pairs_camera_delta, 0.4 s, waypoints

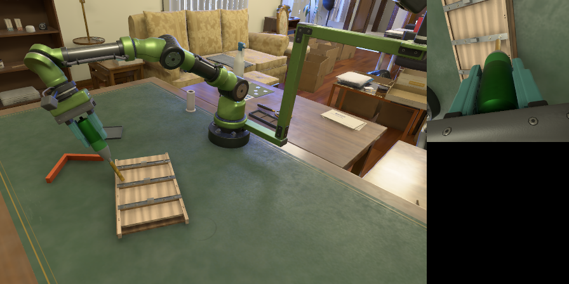R -317 -10 721, 38 83 40, -88 46 -10, 38. Camera 1331, 5 -85 -53

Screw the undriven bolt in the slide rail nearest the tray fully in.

position x=+34 y=-39 z=+25 rotation rx=+3.3 ry=-9.3 rz=+14.3 grip=-10
